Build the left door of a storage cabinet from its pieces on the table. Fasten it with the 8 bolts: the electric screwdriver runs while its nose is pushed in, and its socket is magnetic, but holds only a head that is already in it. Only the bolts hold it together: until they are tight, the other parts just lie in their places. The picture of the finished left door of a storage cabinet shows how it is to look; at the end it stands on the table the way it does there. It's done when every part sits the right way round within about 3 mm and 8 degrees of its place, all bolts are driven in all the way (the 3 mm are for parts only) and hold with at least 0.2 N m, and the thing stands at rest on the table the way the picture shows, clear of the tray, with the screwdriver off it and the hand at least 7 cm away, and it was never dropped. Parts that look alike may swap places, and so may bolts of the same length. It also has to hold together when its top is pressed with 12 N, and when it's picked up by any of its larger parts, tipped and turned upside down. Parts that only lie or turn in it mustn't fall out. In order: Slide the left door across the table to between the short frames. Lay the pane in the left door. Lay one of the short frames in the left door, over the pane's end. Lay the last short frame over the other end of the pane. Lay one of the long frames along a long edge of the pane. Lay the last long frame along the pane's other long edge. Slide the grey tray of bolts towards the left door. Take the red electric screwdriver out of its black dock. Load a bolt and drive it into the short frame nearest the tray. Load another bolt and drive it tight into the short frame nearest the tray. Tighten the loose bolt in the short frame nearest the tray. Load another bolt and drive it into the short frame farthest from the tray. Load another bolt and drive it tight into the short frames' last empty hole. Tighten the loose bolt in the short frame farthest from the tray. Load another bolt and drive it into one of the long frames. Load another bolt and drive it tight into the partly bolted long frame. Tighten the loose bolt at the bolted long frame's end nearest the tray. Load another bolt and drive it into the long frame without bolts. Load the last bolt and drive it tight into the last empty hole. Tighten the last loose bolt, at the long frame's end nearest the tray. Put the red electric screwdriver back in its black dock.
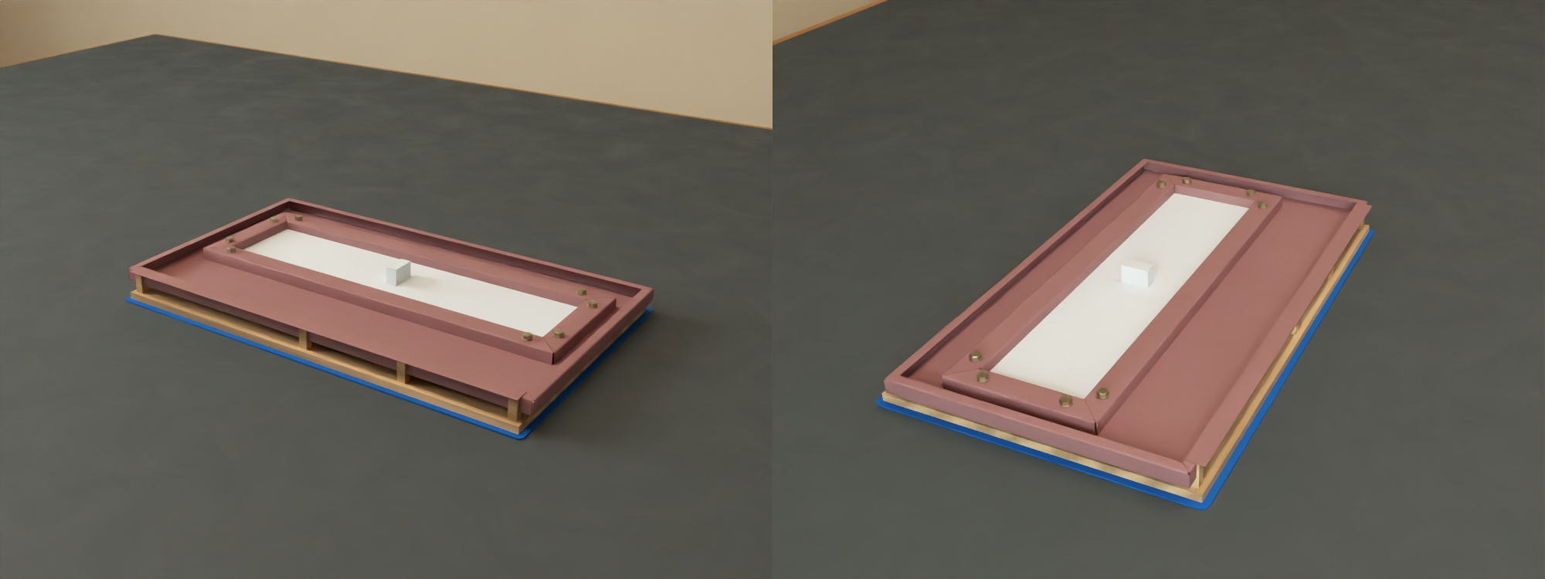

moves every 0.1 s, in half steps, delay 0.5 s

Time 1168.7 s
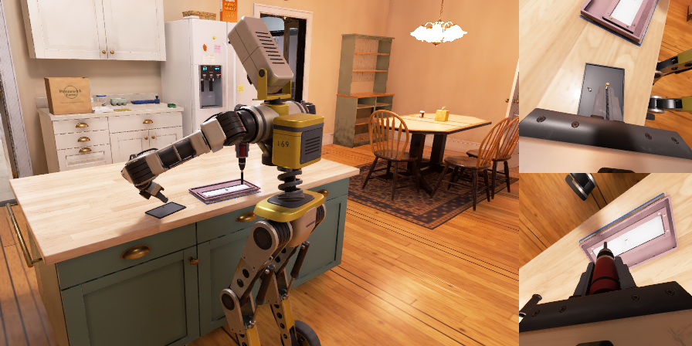C517 R473604664500600500406500465035e539555694 L399639610543574552577500436002e407577520

R427500446
R434504452
R455510468
R477514484
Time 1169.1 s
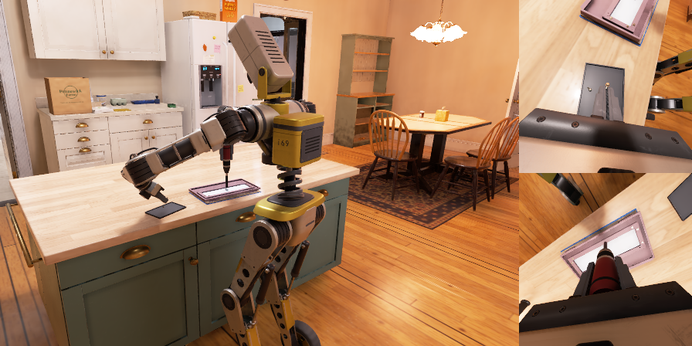C517 R458605653501600500406500465035e522556691 L399639610543574552577500436002e407576520

R493512494
R500508498
R500506500
hold
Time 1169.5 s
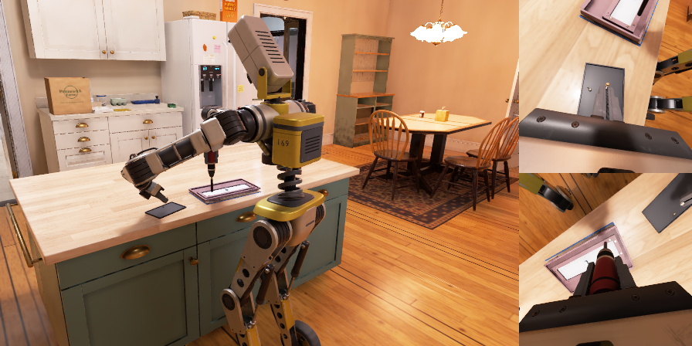C517 R443606642501600500406500465035e504557682 L399639610543574552577500436002e407576520

R498500500
R499500498
R501500496
hold
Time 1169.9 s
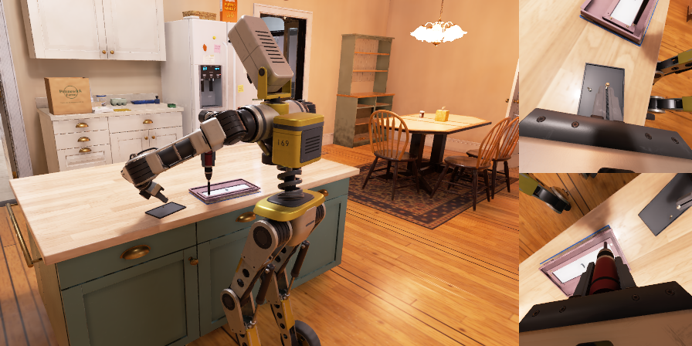C517 R441609641500600500406500465035e501558680 L399639610543574552577500436002e407576520

R502500500
R503500503
R501502502
R498502500
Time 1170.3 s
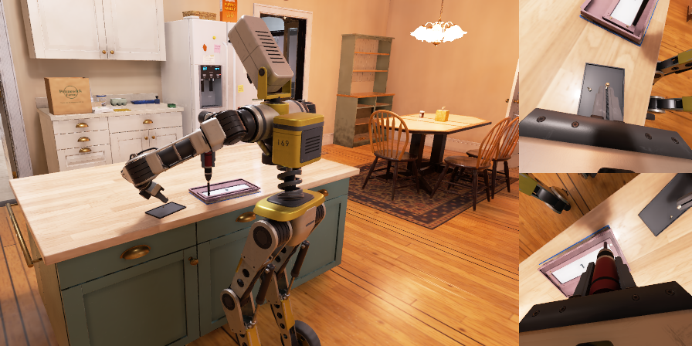C517 R441609641500600500406500465035e501558680 L399639610543574552577500436002e407576520

R498504500
R500506500
R500508500
R500510500
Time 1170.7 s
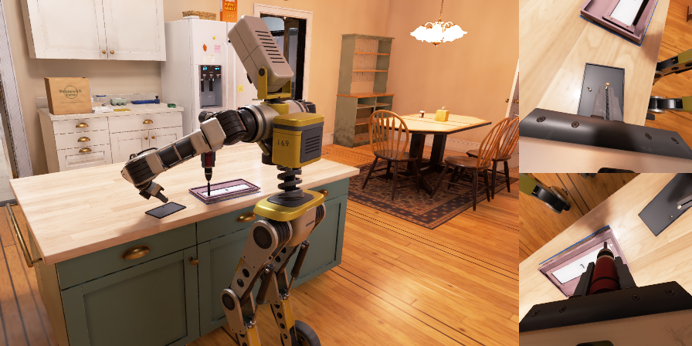C517 R441609641500600500407500465035e501558680 L399639610543574552577500436002e407576520

R500512500
hold
R500508500
hold
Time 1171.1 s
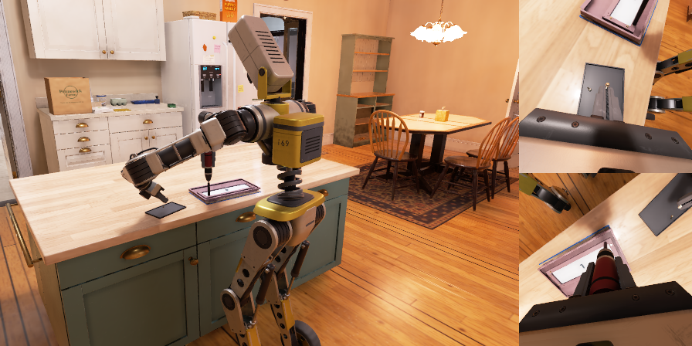C517 R441610641500600500406500465035e501558680 L399639610543574552577500436002e407576520

R500508500
R500508500
hold
R500508500
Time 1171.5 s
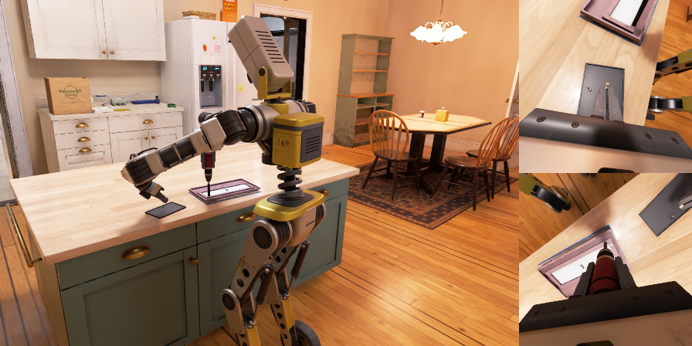C517 R441611641500600500407500465035e501559680 L399639610543574552577500436002e407576520

hold
hold
hold
hold
